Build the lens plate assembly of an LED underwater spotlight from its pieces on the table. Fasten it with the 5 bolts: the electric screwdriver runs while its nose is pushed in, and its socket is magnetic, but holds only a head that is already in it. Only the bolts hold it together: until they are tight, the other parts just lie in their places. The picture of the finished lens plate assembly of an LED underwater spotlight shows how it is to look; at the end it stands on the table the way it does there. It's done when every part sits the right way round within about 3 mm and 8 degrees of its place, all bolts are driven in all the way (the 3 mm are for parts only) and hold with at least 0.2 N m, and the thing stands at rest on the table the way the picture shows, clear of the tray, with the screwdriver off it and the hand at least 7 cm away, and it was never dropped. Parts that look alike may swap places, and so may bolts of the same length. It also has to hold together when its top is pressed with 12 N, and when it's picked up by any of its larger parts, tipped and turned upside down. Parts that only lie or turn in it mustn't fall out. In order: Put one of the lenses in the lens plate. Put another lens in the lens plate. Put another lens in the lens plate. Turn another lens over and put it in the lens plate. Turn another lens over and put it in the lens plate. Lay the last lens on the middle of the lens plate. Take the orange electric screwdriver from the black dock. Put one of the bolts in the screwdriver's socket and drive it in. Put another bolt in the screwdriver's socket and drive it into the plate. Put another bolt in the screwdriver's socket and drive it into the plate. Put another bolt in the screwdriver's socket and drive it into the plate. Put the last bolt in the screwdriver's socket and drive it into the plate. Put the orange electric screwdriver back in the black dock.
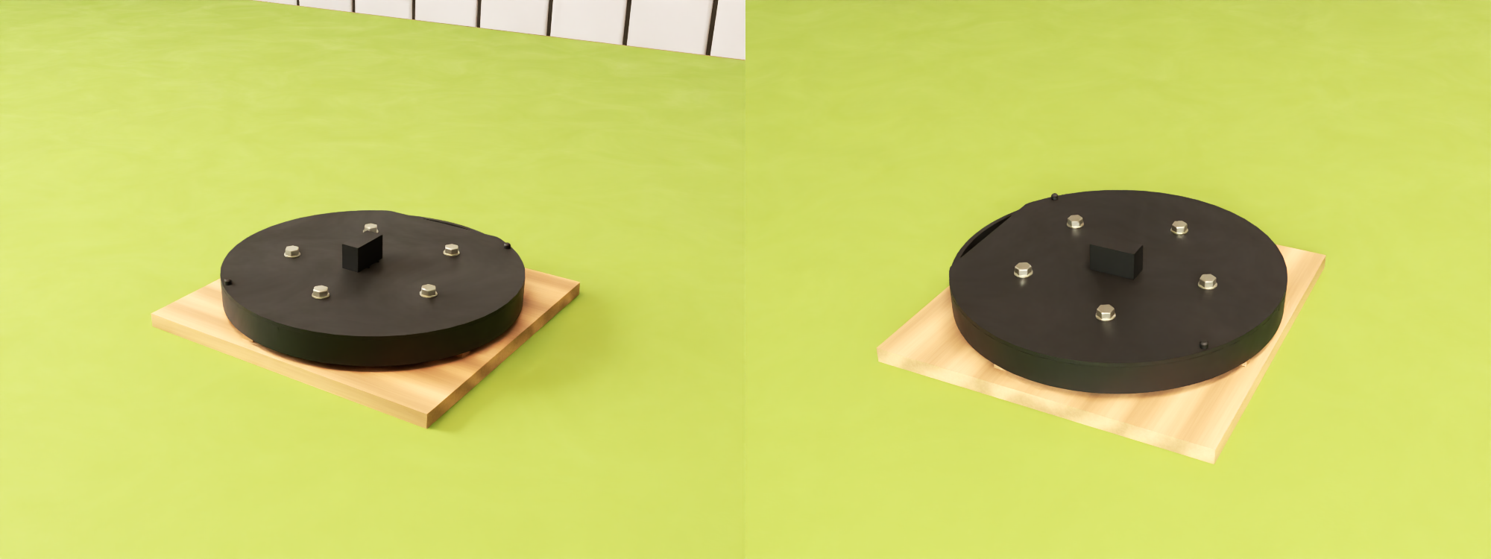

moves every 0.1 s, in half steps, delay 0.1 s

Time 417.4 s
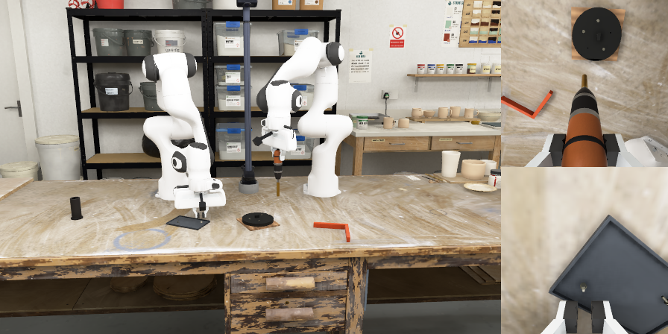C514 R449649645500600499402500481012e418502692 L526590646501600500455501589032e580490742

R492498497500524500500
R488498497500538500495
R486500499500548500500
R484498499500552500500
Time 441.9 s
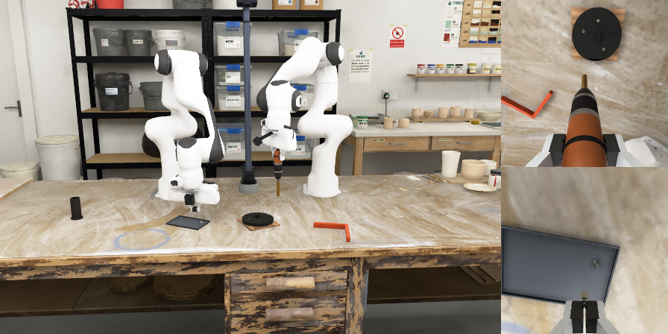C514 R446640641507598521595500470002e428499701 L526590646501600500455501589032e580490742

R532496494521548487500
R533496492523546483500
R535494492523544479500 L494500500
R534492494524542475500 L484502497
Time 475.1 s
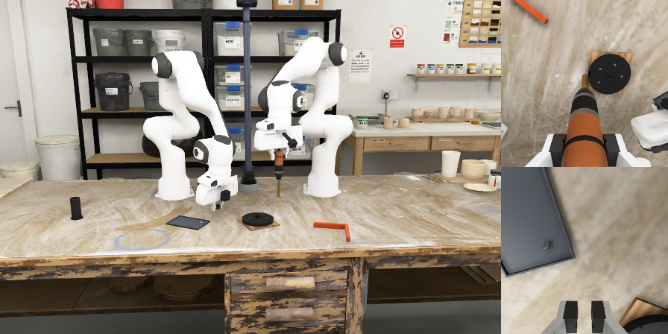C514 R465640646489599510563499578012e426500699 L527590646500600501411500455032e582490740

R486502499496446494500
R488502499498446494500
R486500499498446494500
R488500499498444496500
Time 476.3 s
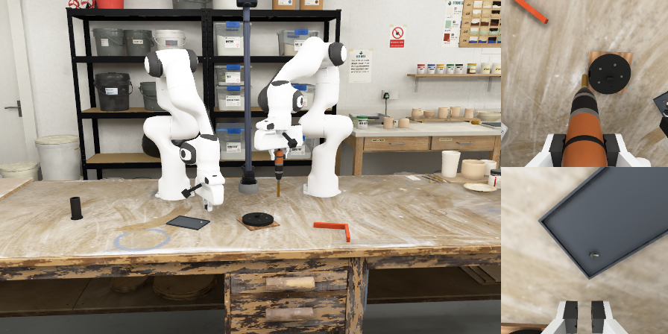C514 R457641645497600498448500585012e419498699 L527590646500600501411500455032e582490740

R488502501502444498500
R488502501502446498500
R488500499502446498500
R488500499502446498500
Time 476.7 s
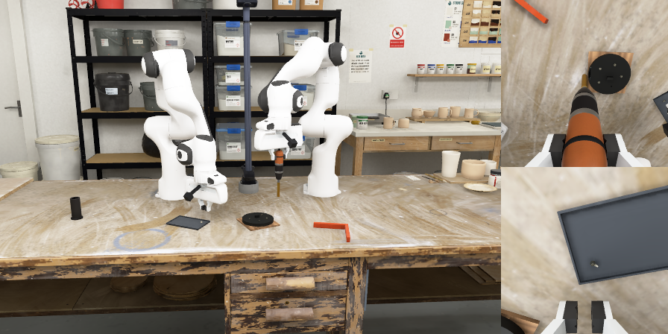C514 R454641645498600498418500557012e416499698 L527590646500600501411500455032e582490740

R490500501502444498500
R490502501502444500500
R490502501502446500500
R490502499500448500500
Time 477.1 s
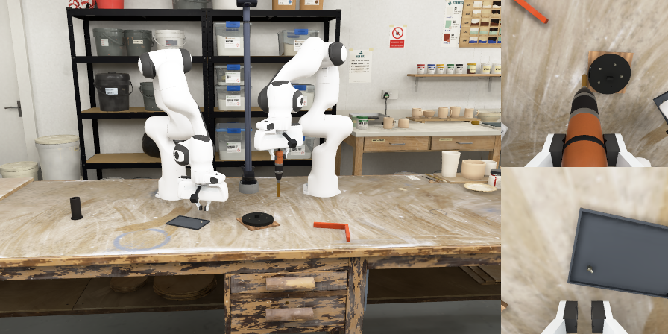C514 R452641645499600499402500520012e413499698 L527590646500600501411500455032e582490740

R490506499500452500500
R492512499502460500500
R494522500502472500500
R498528500500484500500
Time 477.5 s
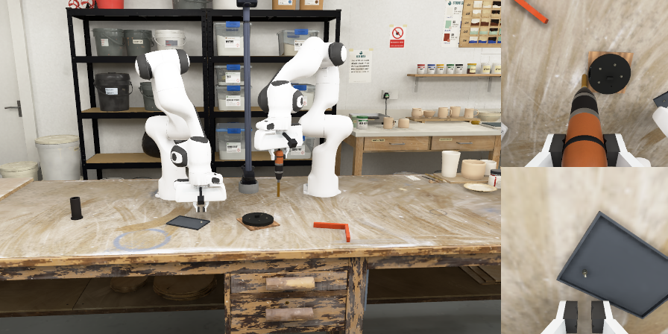C514 R450643645500600499401500487012e410500696 L527590646500600501411500455032e582490740

R500530500
R500522500
R498512500500500500500
hold
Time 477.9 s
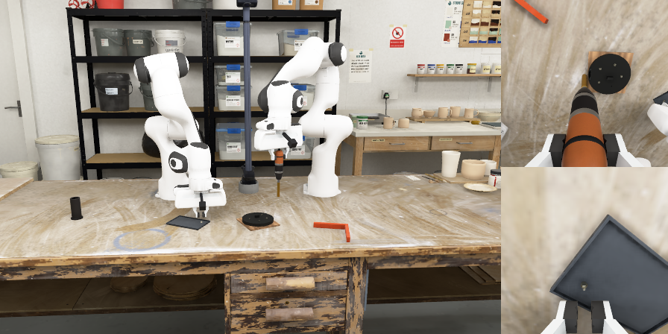C514 R450648645500600499402499482012e410503690 L527590646500600501411500455032e582490740

hold
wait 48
R502504500
R502508500
R502510500
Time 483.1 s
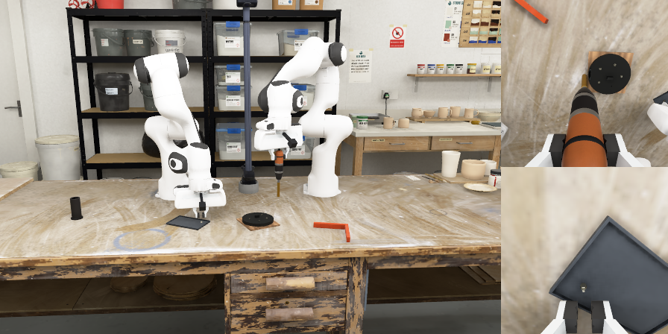C514 R449649645500600499402499482012e410504689 L527590646500600501411500455032e582490740

R502510500
R500510500
R498510502
R500510502
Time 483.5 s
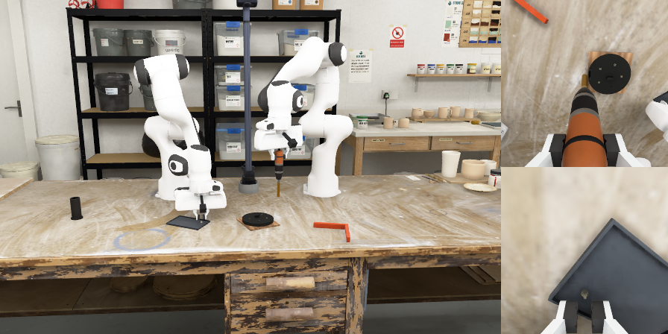C514 R450651645500600499402499482012e410505687 L527590646500600501411500455032e582490740

R500508502
R500506500
R500504498
R500504498
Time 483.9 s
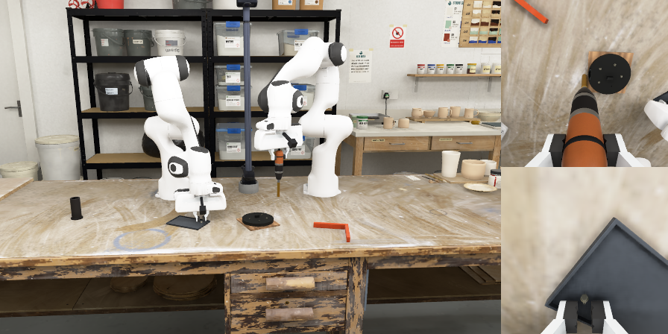C514 R450653645500600499402499482012e411506686 L527590646500600501411500455032e582490740

hold
R500502500
R500502500
R500502500
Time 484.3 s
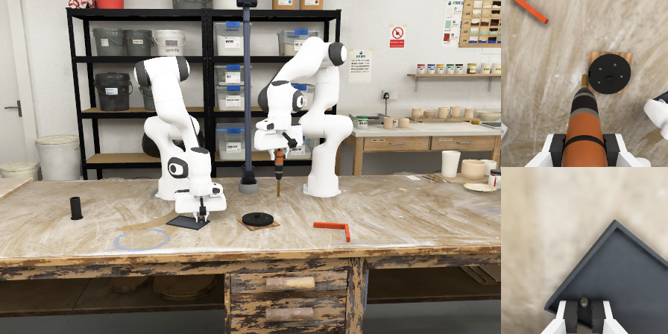C514 R450653645500600499402499482012e411507685 L527590646500600501411500455032e582490740

R502502500
R502502500
R502502500
R500502500
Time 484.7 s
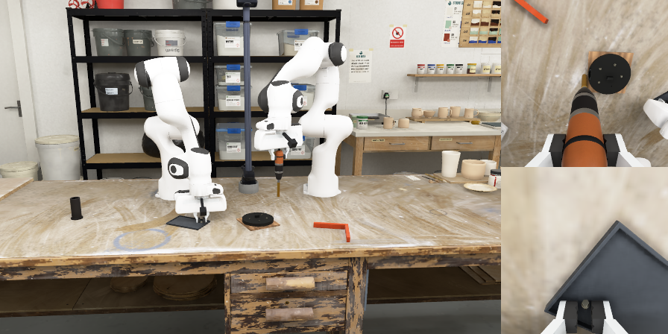C514 R450654645500600499402500482012e411507685 L527590646500600501411500455032e582490740

R500502500
R500502500
R500504500
hold
R500500500
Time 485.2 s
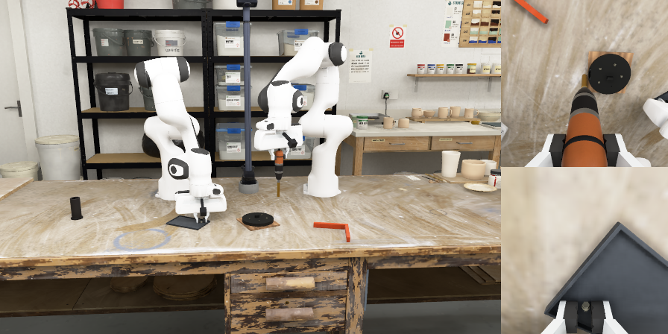C514 R450654645500600499402500482012e411507684 L527590646500600501411500455032e582490740

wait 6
R498500500500500500497
R498500500500500500497
R500500500500500500504
R500500500
R500500500500500500504
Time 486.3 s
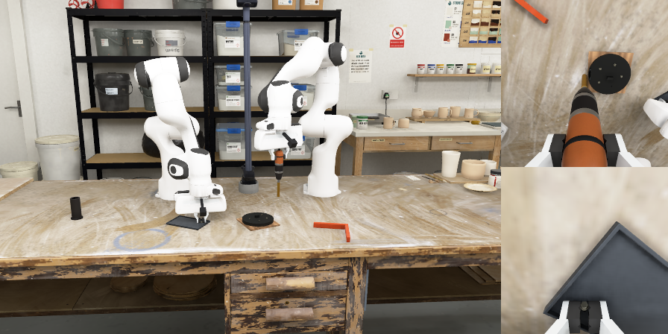C514 R450654645500600499402500482007e411507684 L527590646500600501411500455032e582490740

hold
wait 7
R500500496
R499498492
R499498490
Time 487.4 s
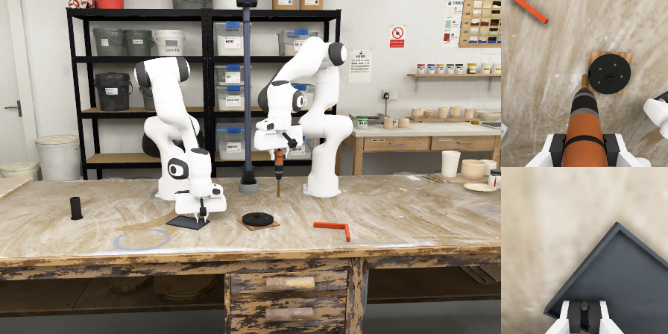C514 R450654645500600499402500482006e411507684 L527590646500600501411500455032e582490740

R499500490
R499502492
hold
hold
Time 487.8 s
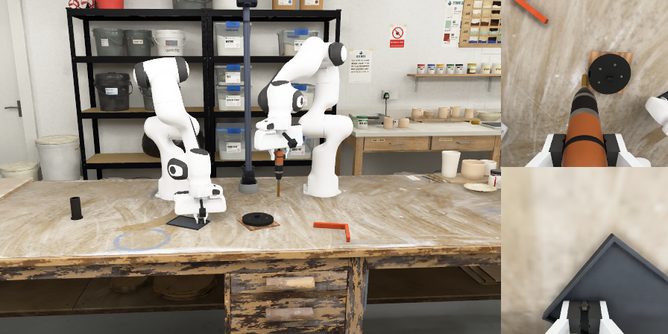C514 R449654643500600499402500482006e410508684 L527590646500600501411500455032e582490740

hold
hold
R500500500500500500514
R500500500500500500506
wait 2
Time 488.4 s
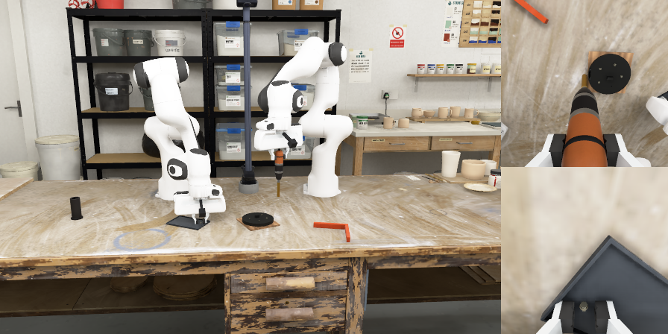C514 R449654643500600499402499482019e410508684 L527590646500600501411500455032e582490740

hold
hold
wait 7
R500496500
R498490500
